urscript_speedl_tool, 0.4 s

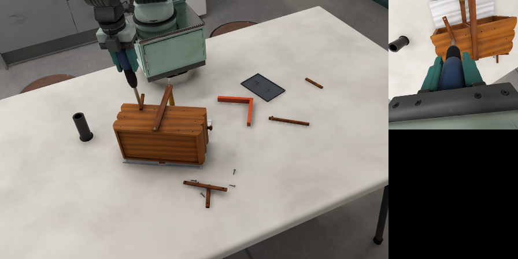R -238 603 878, 8 100 1, 98 -8 -18, 34. Camera 920, -5 70 71, 100 8 0

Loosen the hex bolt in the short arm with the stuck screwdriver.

speedl(in_tool([0.000, 0.000, 0.000, 0.00, 0.00, 0.00]), a=5)
rq_move(254)
